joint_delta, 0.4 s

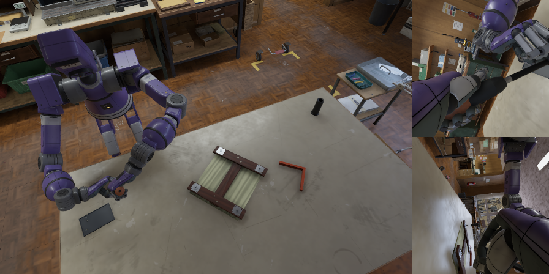R joints 69 25 -28 80 108 -78 -120, 545 -19 144, 40 71 -58, -67 66 34, 0, tips 18 41 106, 19 51 107, 7 44 64, -10 42 57. L joints 112 31 -77 80 98 -41 -64, 664 -6 246, 61 -19 -77, 10 98 -17, 0, tips 65 -96 79, 21 -30 72, 5 -26 64, -11 -25 57. Torso joints 383. Base. Camera 1136 202 1119, -58 19 -79, 37 93 -5

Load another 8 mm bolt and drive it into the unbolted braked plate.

R488485479472494518463500t500503498i500498499m500500500r500500500 L465512503501501515469500t499499501i500500497m500497496r500498496 T502 B500500500
